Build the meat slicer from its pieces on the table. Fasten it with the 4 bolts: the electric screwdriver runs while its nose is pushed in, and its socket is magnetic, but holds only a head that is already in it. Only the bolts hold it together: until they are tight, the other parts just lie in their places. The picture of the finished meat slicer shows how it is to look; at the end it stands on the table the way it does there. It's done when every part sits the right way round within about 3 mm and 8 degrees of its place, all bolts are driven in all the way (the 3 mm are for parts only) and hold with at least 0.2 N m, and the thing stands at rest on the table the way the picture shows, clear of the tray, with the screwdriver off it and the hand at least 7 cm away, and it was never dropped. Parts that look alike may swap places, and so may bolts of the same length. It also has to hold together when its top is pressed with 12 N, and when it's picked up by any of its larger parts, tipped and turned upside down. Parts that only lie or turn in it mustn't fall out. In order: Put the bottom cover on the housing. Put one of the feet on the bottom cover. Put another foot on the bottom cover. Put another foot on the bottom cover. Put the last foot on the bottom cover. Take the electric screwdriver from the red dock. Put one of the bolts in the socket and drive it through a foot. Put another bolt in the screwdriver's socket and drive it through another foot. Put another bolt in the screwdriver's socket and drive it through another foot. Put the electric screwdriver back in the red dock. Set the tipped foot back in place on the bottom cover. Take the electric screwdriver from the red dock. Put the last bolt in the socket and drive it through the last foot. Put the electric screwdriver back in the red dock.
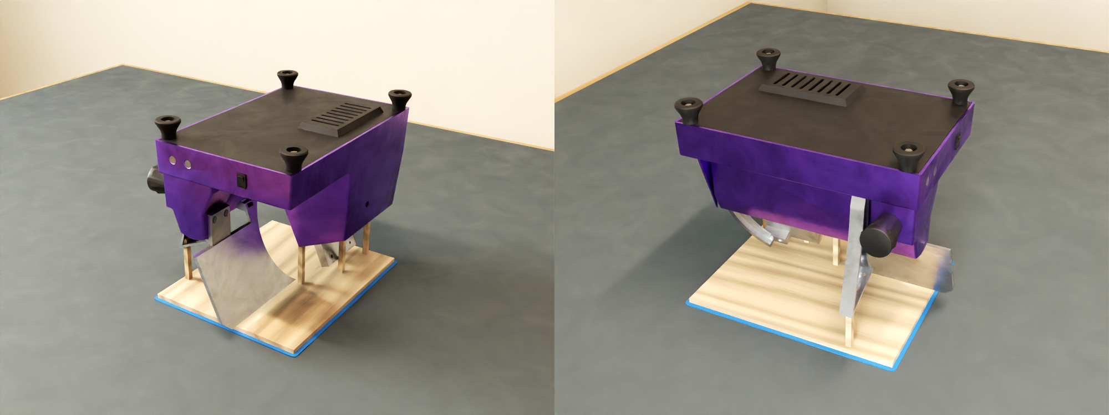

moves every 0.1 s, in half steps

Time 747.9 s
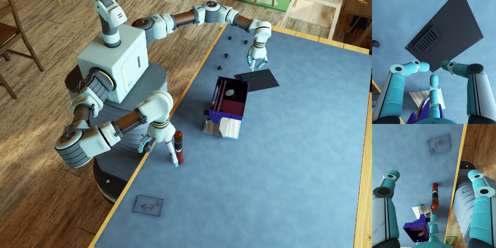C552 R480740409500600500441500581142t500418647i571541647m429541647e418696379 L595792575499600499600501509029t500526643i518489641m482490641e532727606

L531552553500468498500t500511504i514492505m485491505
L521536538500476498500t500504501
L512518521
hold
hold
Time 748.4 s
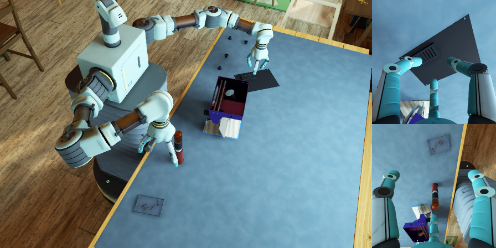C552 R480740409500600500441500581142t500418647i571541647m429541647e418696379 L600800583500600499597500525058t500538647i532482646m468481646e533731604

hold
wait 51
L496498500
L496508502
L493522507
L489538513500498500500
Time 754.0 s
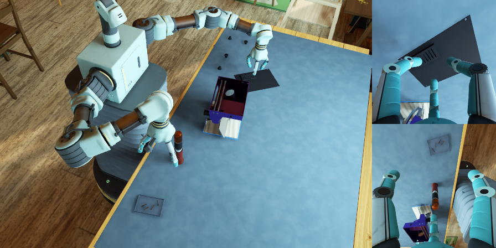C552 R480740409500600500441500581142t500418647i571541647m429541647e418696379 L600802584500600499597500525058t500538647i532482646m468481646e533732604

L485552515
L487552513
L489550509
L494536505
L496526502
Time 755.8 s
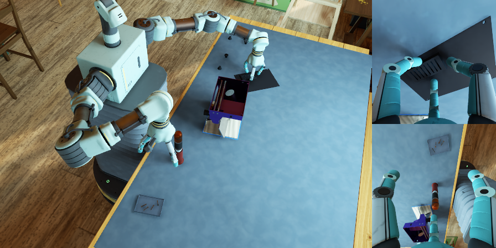C552 R480740409500600500441500581142t500418647i571541647m429541647e418696379 L598813586500600499597500526058t500538647i532482646m468481646e531739605

L496504500
L496508500
L496508500
L498508500
L498506502
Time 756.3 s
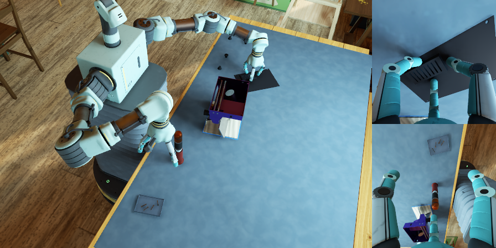C552 R480740409500600500441500581142t500418647i571541647m429541647e418696379 L598815586500600499597500526058t500537647i532482646m468481646e531739604

L498496500i501500501
hold
Li501499501
hold
hold
L496498500i501500500
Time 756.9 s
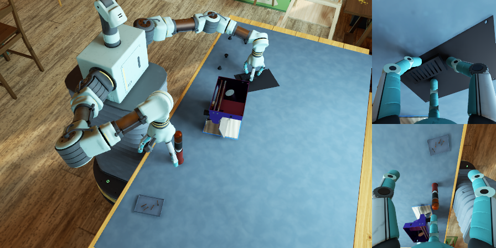C552 R480740409500600500441500581142t500418647i571541647m429541647e418696379 L598815586500600500597500526059t500537647i532481647m468481646e532739604

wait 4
L496500502
L496502502t500499500i499501500m501501500
L496506502t500496499i496502499m504503499
L494506503i496502499
L486504499500504500500m504502499
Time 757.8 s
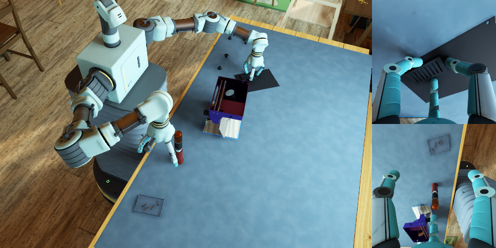C552 R480740409500600500441500581142t500418647i571541647m429541647e418696379 L598815586500600500597500526052t500534646i530483645m470483646e531740604

L473504494500508500500t500498500i496502500
L451504488500516500500m502501500
L430504482500522500500t500498500
L412506478500526502500
L404506478500530502500t500495499m502500500
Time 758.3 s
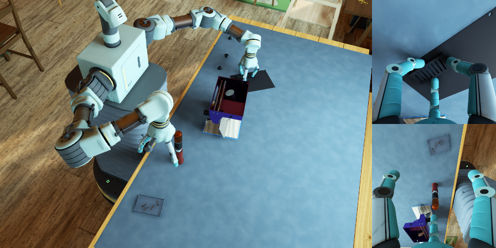C552 R480740409500600500441500581142t500418647i571541647m429541647e418696379 L589815584501600500599499516051t500537647i526484645m471485645e526738614

L398506479498532504500m503499500
L396506483498534504500i501501500m503498500
L394506485500534504500
L395506491500534502500
L393506497500534502500
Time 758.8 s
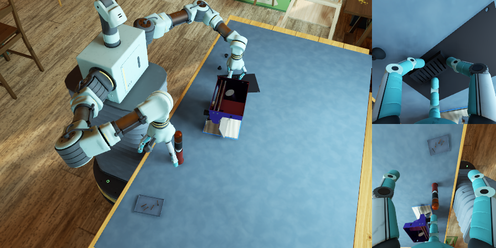C552 R480740409500600500441500581142t500418647i571541647m429541647e418696379 L569815580501600500600499492050t500537646i527485645m472486645e518736625

L394506503500534504500m503497500
L394506509500534504500
L395506515500536504500
L395506521500536504500
L396506525500534504500i500501500
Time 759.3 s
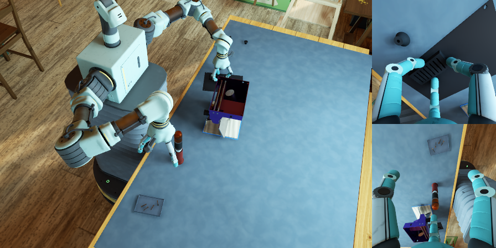C552 R480740409500600500441500581142t500418647i571541647m429541647e418696379 L549815583501600500595499468050t500537646i527485645m472486645e508734635

L398506531500534504500
L401506535500534502500
L405506537500532502500
L411506536500530504500
L423506533502526504500
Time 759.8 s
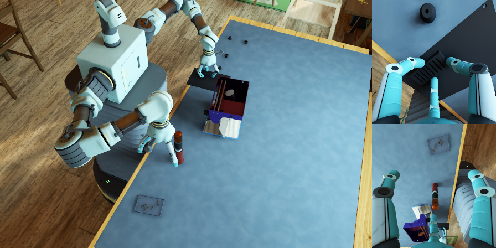C552 R480740409500600500441500581142t500418647i571541647m429541647e418696379 L532815589501600499586499449050t500537646i527485645m472485645e496731644

L436506528502520504500
L452506520502514502500
L465506515500510502500
L475506510
L483506508500504504500m501497501
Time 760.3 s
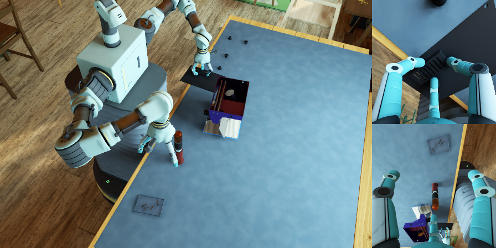C552 R480740408500600500441500581142t500418647i571541647m429541647e418696379 L525815592501600499581498442050t500538646i527486645m473484645e489728647

hold
L490506503m501498501
hold
Li499499500
Lm500499500
hold
hold
hold
Li499499501
hold
Li499498501
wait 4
Lm500500501
hold
hold
Lm499500500
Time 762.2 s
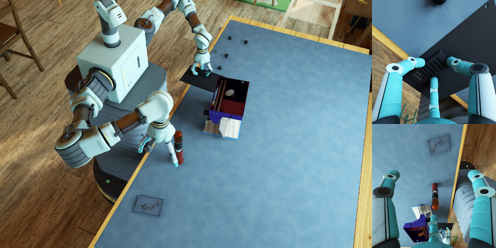C552 R480740409500600500441500581142t500418647i571541647m429541647e418696379 L525815592501600499581499441050t500538646i527486645m473485645e489728647

Lt500494499
hold
hold
Lm500501500
hold
hold
hold
hold
Lm499501500
hold
hold
hold
hold
hold
hold
hold
hold
Lm500499500
hold
hold
Lm500500501
hold
hold
hold
Li499498500
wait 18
Li500499500
hold
L490506503
L488506505
L482504506
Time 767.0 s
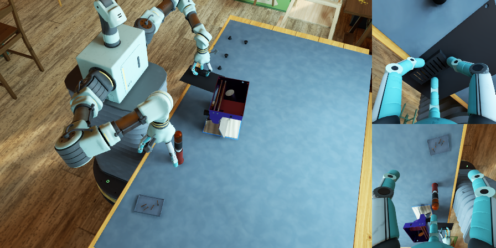C552 R480740409500600500441500581142t500418647i571541647m429541647e418696379 L525815592501600499581499441051t500538647i527485645m473486645e489728647

L477504508
L471504511i499500500
L469502513
L465504515i499501500m499498500
L467502515
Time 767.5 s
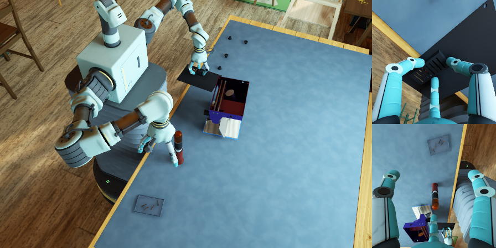C552 R480740409500600500441500581142t500418647i571541647m429541647e418696379 L521815594501600499581499441049t500537646i527485645m473486645e486727649

L473502512
L481500508
L488494505m501499500
L492482503
L494460503i499500500m502500500
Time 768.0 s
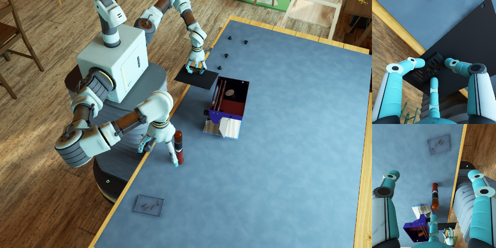C552 R480740409500600500441500581142t500418647i571541647m429541647e418696379 L517814595500600500581500442047t500533646i526485645m472484645e483726650

L496442502t500497500i498500500m502501500
L498438502t500502501i503498501m498499501
L498502500t500502501
hold
hold
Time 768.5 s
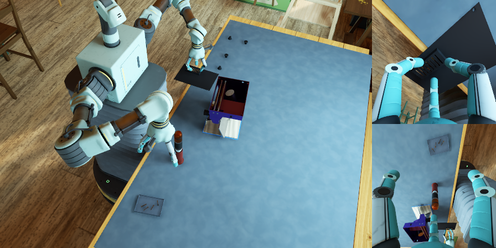C552 R480740409500600500441500581142t500418647i571541647m429541647e418696379 L517810595500600500581500441050t500533646i529484646m471484646e481724651

hold
hold
hold
hold
hold
hold
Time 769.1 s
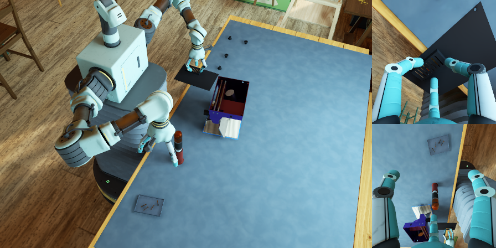C552 R480740409500600500441500581142t500418647i571541647m429541647e418696379 L517811595500600500581500441051t500533646i529483646m471483646e482725650

L500482496
L501464494
L501450494
L502448498
L500460500
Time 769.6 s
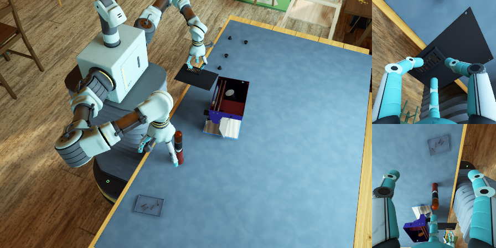C552 R480740409500600500441500581142t500418647i571541647m429541647e418696379 L518804595500600500581500441051t500533647i529483646m471483646e480724651

hold
hold
hold
hold
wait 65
B499500500
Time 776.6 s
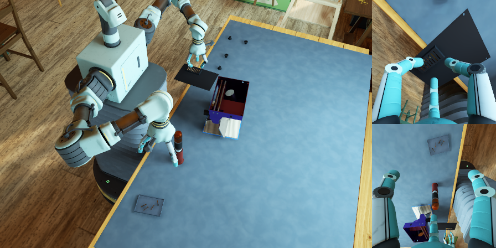C552 R480740409500600500441500581142t500418647i571541647m429541647e418696379 L518802595500600500581500441051t500533647i529483646m471483646e480723651

B495501500
B487502500
B478503500
L492496503 B469505501
B461506501
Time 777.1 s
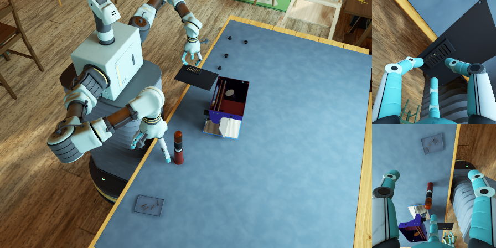C552 R471740414500600500441500581142t500418647i571541647m429541647e410696384 L508802600500600500581500441051t500533647i529483646m471483646e472723656

B454507500
B448508500
B443509501
B438510501
B434511501
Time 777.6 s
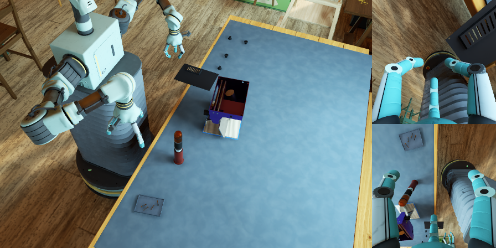C552 R445740431500600500441500581142t500418647i571541647m429541647e386696400 L482802617500600500581500442051t500533647i529483646m471483646e447723671

B431511500
B430510500
B430510501
B431511501
B433511501
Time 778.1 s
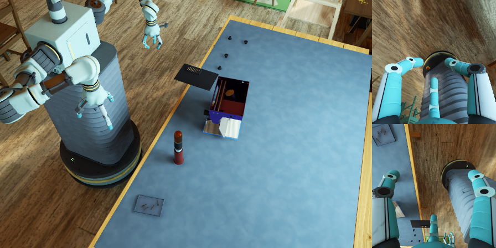C552 R413740451500600500441500581142t500418647i571541647m429541647e355696420 L450802637500600500581500442051t500533647i529483646m471483646e415723692

B436510501
B440509501
B446508500
B452507500
B459507500
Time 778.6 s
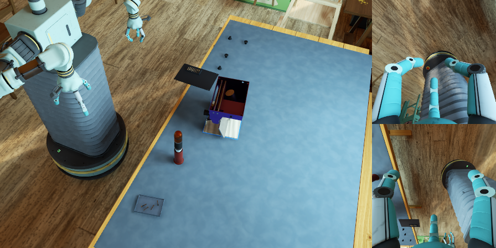C552 R390740466500600500441500581142t500418647i571541647m429541647e329696436 L426802652500600499581500442051t500533647i529483646m471483646e389723708

B467506500
B475504500
B484502501
B493501500
hold
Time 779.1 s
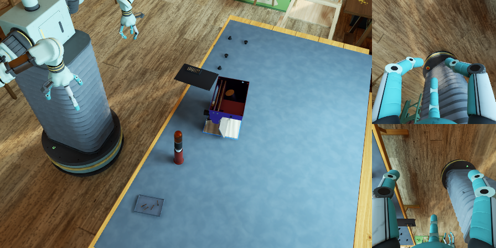C552 R380740473500600500441500580142t500418647i571541647m429541647e319696443 L416802659500600499582500442051t500533647i529483646m471483646e378723715

hold
hold
hold
hold
hold
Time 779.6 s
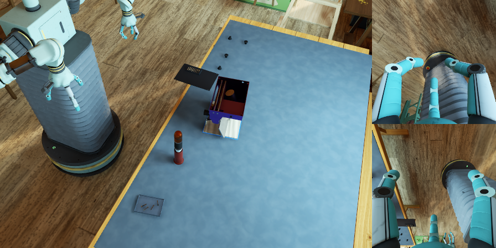C552 R380740472500600500441500581142t500418647i571541647m429541647e318696442 L416802658500600500581500442051t500533647i529483646m471483646e378723715

hold
hold
hold
hold
hold
hold
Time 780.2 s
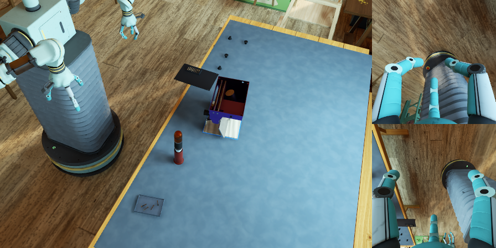C552 R380740472500600500441500580142t500418647i571541647m429541647e318696442 L416802658500600500581500442051t500533647i529483646m471483646e378723715

hold
hold
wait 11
L506496495498492498500
L517496490498480498500t500502500i502499500m498499500
L538494479494460497500
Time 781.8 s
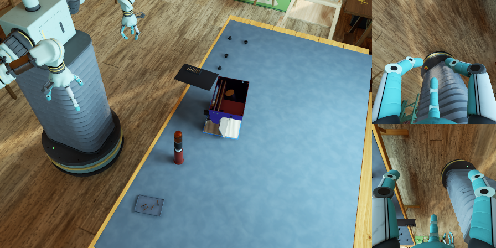C552 R380740472500600500441500581142t500418647i571541647m429541647e318696442 L418802657500600499585499447053t500534647i530483646m470483646e379723714

L559494467492442497500t500503500i503498500m497498500
L580494455488420495500
L596494447484404495500t500503500i503498500m497498500
L603492443480394496500
L607490440478392498500t500503500i503498500m497498500
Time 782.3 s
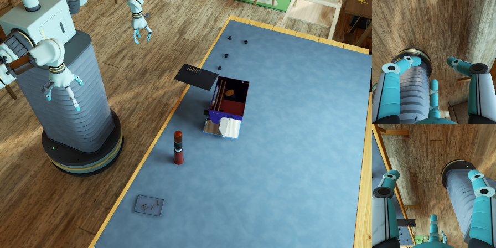C552 R380740472500600500441500580142t500418647i571541647m429541647e318696442 L436801648506599490600494505061t500538647i533481646m467481646e390728710

L607488438474390502500t500503500
L607486438474390504500t500504500i503498500m497498500
L605488440472392506500
L603490441471394509500t500503500i503498500m497499500
L603490441469394511500m497499500e562520450
